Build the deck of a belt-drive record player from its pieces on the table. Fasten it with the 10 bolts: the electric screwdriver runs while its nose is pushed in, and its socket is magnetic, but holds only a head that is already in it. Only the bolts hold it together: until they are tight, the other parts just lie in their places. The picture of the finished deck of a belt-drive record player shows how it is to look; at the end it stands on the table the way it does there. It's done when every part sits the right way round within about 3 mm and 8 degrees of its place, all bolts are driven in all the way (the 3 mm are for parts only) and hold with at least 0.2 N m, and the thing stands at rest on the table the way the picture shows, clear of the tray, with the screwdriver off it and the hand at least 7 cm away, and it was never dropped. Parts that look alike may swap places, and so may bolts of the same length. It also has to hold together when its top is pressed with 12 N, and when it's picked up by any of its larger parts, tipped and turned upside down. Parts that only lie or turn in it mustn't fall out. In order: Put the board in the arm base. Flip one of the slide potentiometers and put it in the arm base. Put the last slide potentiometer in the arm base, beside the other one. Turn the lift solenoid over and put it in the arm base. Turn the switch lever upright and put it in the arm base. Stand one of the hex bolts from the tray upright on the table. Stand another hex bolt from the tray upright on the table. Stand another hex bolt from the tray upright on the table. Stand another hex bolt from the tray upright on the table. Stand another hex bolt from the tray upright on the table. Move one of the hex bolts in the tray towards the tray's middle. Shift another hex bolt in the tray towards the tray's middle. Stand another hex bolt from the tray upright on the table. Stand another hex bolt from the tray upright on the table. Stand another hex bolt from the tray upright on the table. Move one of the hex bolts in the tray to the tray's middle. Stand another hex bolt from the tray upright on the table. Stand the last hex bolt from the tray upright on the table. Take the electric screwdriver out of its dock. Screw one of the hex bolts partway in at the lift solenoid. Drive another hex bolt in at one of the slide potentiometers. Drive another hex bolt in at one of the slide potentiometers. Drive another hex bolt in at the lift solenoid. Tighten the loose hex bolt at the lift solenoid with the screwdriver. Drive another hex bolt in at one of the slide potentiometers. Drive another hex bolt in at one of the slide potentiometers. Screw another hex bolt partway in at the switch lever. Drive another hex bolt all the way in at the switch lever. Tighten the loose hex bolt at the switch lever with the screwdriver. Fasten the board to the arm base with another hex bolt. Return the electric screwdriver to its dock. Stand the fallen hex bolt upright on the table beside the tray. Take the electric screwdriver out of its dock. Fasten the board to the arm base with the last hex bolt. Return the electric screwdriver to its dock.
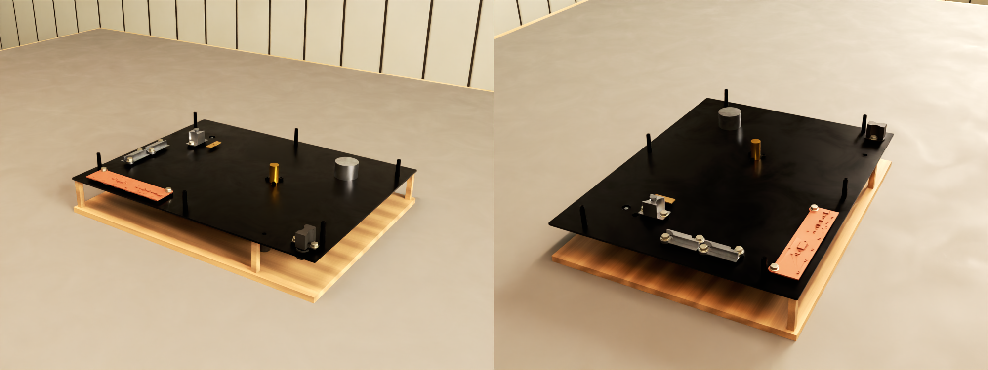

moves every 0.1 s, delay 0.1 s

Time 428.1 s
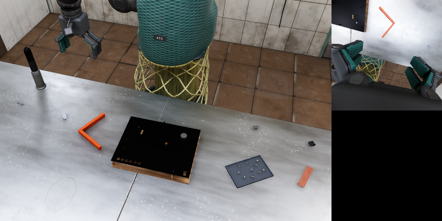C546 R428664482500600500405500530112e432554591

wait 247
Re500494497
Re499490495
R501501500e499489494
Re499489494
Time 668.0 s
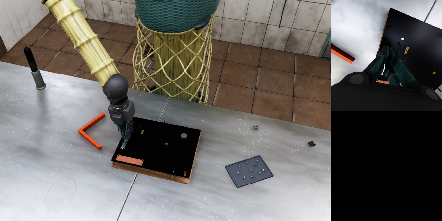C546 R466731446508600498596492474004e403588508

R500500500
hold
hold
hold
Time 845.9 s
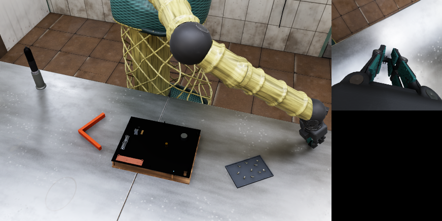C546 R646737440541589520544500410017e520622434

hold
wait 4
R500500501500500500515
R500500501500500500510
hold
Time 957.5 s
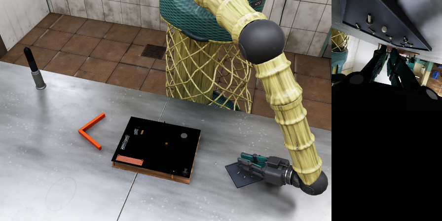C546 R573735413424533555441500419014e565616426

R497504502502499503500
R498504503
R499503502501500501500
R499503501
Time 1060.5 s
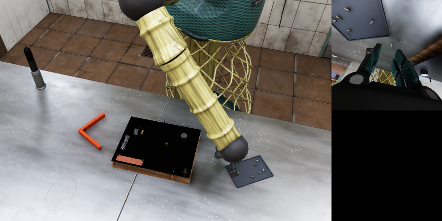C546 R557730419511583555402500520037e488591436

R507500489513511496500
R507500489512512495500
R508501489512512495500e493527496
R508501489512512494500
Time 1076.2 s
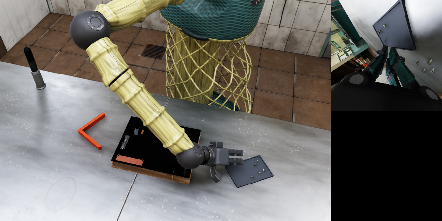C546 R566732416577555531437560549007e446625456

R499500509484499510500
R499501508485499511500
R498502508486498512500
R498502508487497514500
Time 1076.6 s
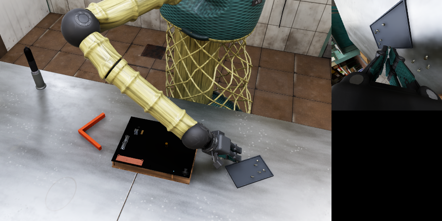C546 R566732420568571515429561534007e438629464

R499502508488496515500
R499502507489496516500e509487491
R499502507490495516500
R498503507491495517500e523470478
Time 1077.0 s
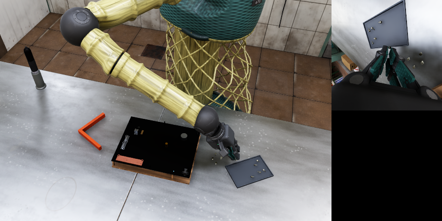C546 R565733423551586505416550520007e438627464

R498503507493494517500
R498504508494494517500
R498504508495493518500
R498504507496493518500
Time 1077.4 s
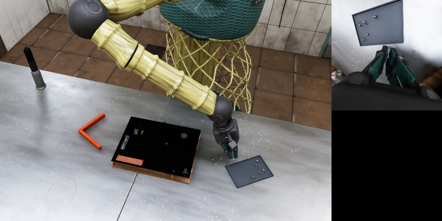C546 R564735426529596498405529508007e450613454

R499504506498494516500
R500504505499496512500
R500504504500497509500
R499505502500498506500
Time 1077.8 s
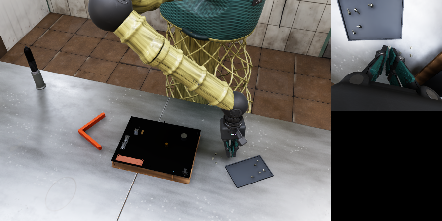C546 R563737428507600495400507499007e468601443

R499505502500498504500
R500502501500499502500
hold
hold
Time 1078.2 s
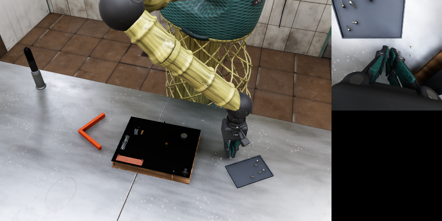C546 R563739429501600495400501496007e475598440

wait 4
R500501501
R500503501
R500504501
R500504500
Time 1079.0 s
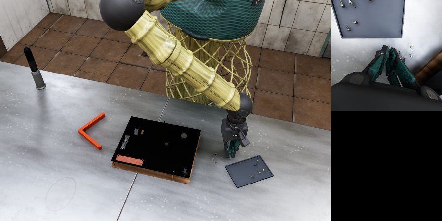C546 R563739429501600496400501497007e475599439

R500503500
R500502500
hold
hold
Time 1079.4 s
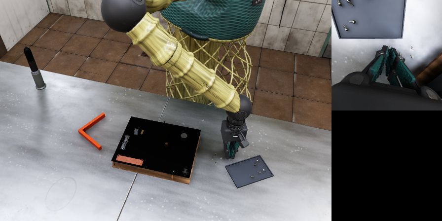C546 R563741429501600496400501497007e476599439

R501500501
hold
hold
R500500500
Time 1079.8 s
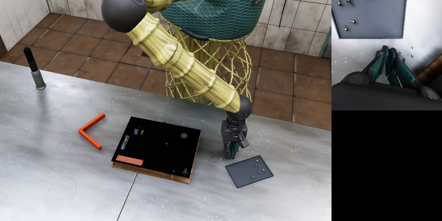C546 R563741429501600495400501497007e476599439

R500501500
hold
hold
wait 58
R500499501500500500506
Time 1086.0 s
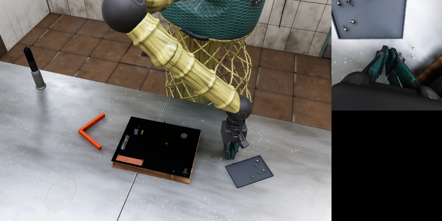C546 R563741429501600495400501497007e477599439

hold
hold
R501500500
hold
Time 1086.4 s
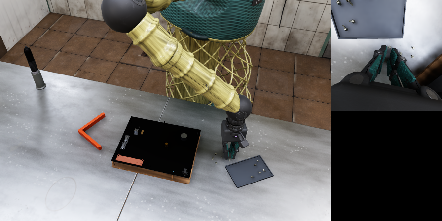C546 R563741429501600496400501497013e476599439

R500498500
R500496501
R500494501
R500492500
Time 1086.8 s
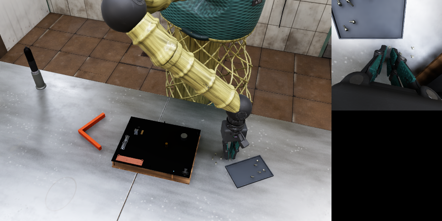C546 R563741429501600496400501497013e476599439

R500490500
R500486501
R500477500
R500473500e486491510
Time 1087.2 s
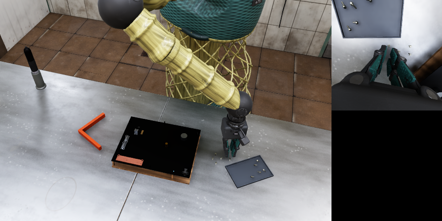C546 R562737429501600495400501497013e474597441

R500482500
R500494500
hold
hold
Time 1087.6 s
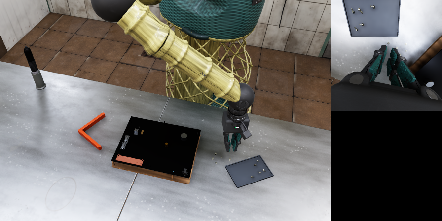C546 R562729429501600495400501497013e470595444

hold
hold
hold
hold
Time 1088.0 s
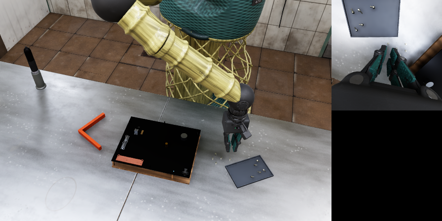C546 R562729429501600496400501497013e470595444

R499500500 B500500494
R490499501500502500500 B500500479
R475499502500504500500 B500500463
R466500505500506500500 B500500455
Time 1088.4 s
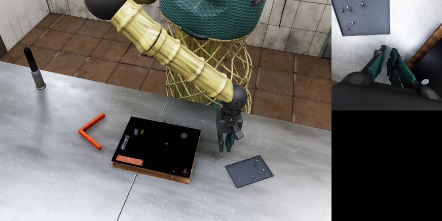C546 R553729429500600496400500503013e464595447

R473500506 B500500459
R495500502 B500500474
R520499496499497501500
R534499494500495501500
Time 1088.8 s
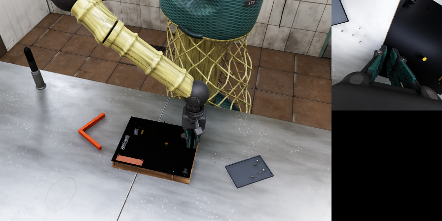C546 R528729433501600496401502516013e438599468

R533498497500495501500e529491478
R521497500
R511498501
R504500500500499500500
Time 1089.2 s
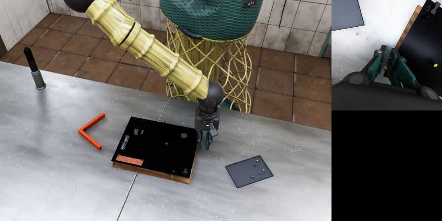C546 R538729432500600495401500511013e451593458

R500502498
hold
hold
R499500500
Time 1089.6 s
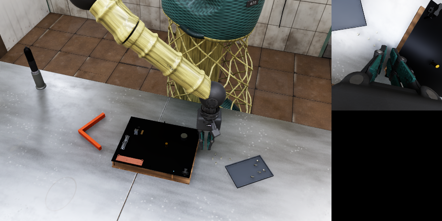C546 R539729431500600496401500510013e451594458

hold
hold
hold
R501500501
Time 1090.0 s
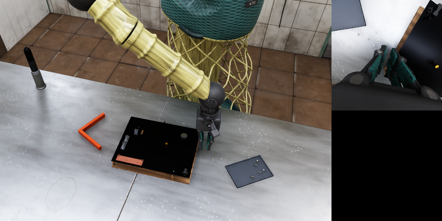C546 R539729431500600495401500510013e451594458

hold
hold
hold
hold
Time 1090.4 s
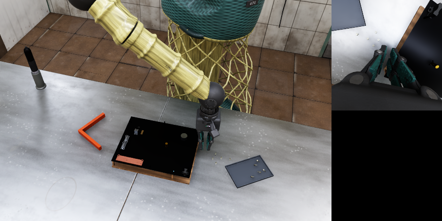C546 R539729431500600496401500510013e450594458

hold
hold
hold
hold
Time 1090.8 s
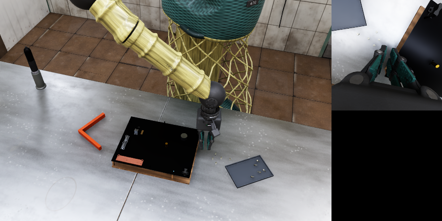C546 R539729431500600495401500510013e450594458

hold
hold
hold
hold
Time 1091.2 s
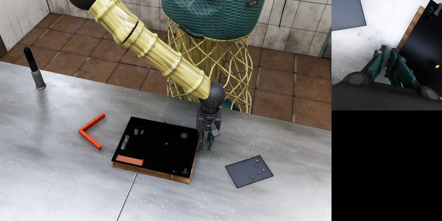C546 R539729431500600495401500510013e450594458

hold
hold
hold
hold
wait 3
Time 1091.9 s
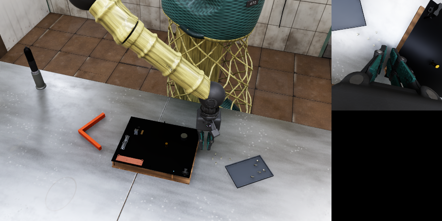C546 R539729431500600495401500510013e450594458

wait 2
R503498499500500500513
R508493495498499500500
R516490490496498501530
R526490483494497501500
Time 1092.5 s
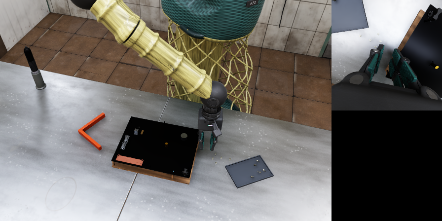C546 R541728430500600494400500509032e451593458

R535492478493496501534e536488480
R540494476492495500500
R541496475492495500536
R541499474491496500500e543496479
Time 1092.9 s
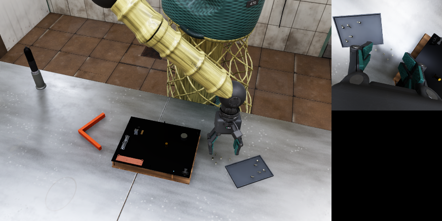C546 R556725420499599483400500503083e466588450

R540502475491496499518
R537504475492495499500
R532505476492495499500
R526506482493497499500
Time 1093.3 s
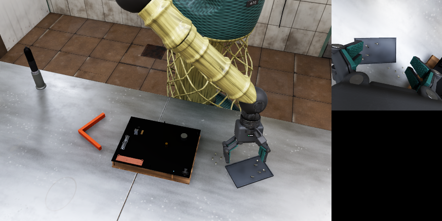C546 R572726409501596472400500496112e485587441

R519506488495498499500
R512507492
R506506495498499499500
R502503499499499500500
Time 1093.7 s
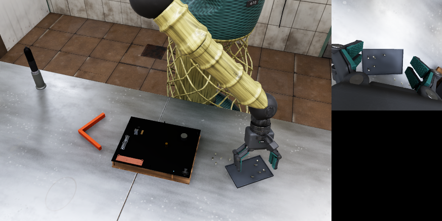C546 R580729404502594467400500494112e495588437

R501500500
hold
hold
hold
hold
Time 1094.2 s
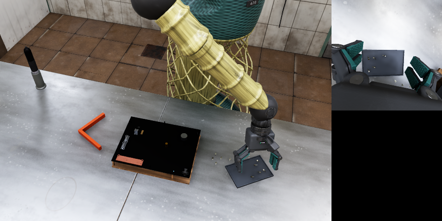C546 R580729404502594466400500493112e496589437

hold
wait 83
R500499501500499500496
R501497501500496500500e494501501
R502496502500492500487
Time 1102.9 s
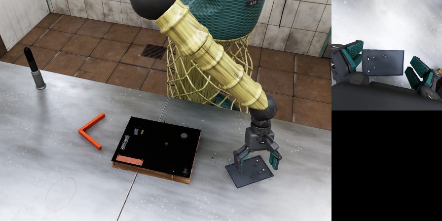C546 R580729404503594466400500492107e495589437

R502497504501487500500
R502498505503484501491
R502499506506483501500
R502500506508483502491
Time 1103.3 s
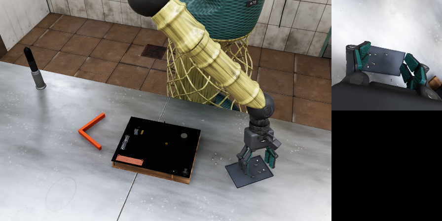C546 R581728405508595470404500472088e493587438

R502500505508484503500
R502500504509484505492e508495500
R502501505509484506500
R502500505509485505492
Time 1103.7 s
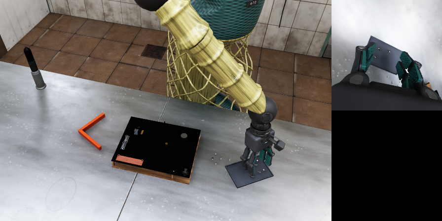C546 R582728407509598484414500450068e496584438

R501500505508484505500
R502501505507483506492
R503502505505483505500e505508496
R502502505504483504492
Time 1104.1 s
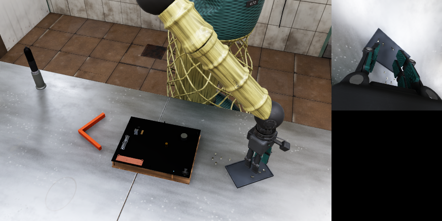C546 R582729409503600497428500430049e499586437

R501502505502482502500
R502501505499482499492
R503501504497482496500e489505501
R503501504497483494492
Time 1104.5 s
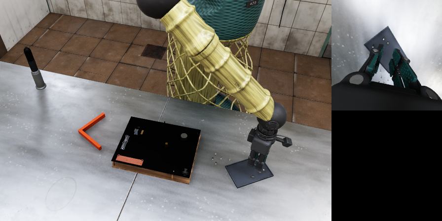C546 R583730411502600499449500414029e499588436

R502502504496484492500
R502502504496485490495
R503502504497486488500
R502501503497486487500e467517506
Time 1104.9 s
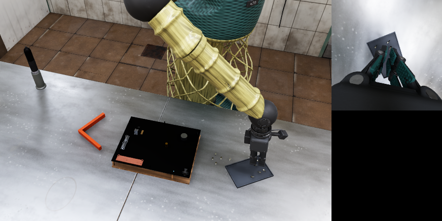C546 R584730413516599495471500404011e491591438

R502501504497486487500
R502502504498486487500
R503503503499486488500
R503502503500486488500e469530508
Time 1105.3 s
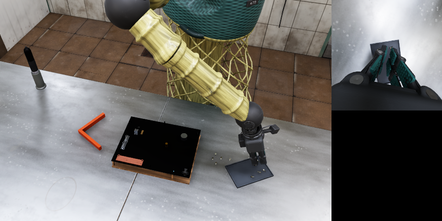C546 R585731414534594497492500400011e479598440

R503503504500486489500
R501503504501486491500
R502502503501488493500
R502503503501491496500
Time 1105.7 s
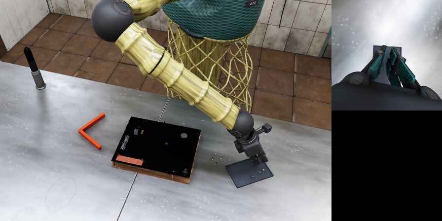C546 R586732416547588506513500401011e468610443

R501503502500494498500
R501503502500496499500
R501502501500498499500
hold
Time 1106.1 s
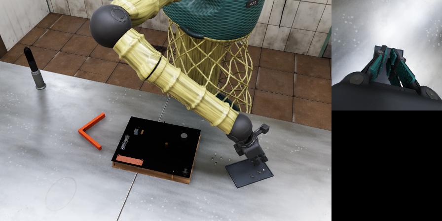C546 R587734417549587511521500402011e466615444

hold
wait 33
R501501501
R503503501
R504504501
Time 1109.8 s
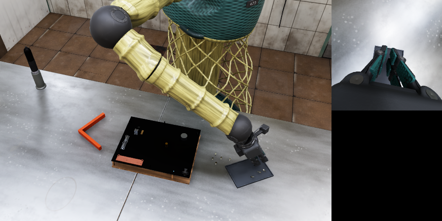C546 R587734417549586511521500402011e465615444

R504504501
R503504501
R503503501
R503503501
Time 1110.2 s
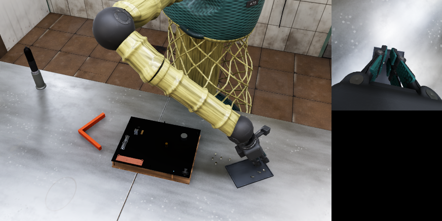C546 R588736417549586511521500402011e468616442

R502504501
R500504501
R500503501
R500502500
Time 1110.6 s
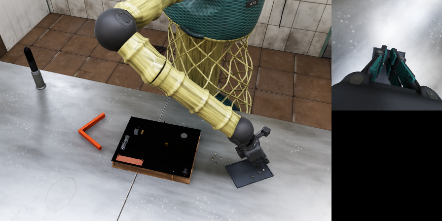C546 R589738417549586511521500402011e469616442

R501502500
R501502501
R500502501
R500502501
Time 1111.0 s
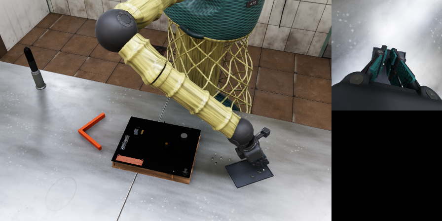C546 R589739417549586511521500402011e469617441

R500502501
R500500501
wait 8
R500499500
R500499500500499500497
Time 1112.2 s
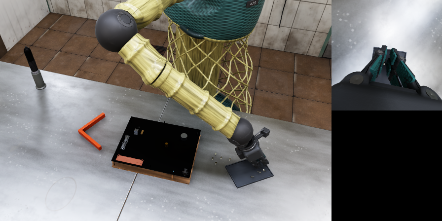C546 R589739417549586511521500402011e469617441

hold
hold
hold
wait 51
R501498501
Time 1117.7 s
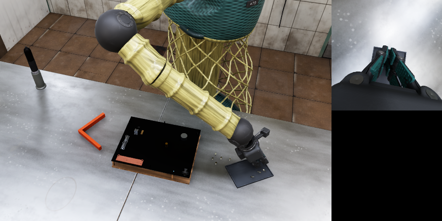C546 R589739417549586511522500402007e469617441

R501497500
R500495500
R500493501
R501491501
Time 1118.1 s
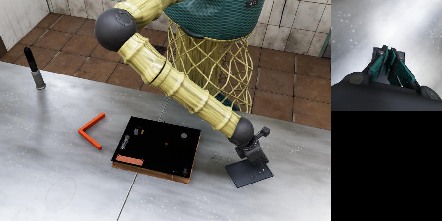C546 R589738417549586511522500402007e469616442

R501490501
R499492500500498500500
R497496500500495500500
R496499500500491500500
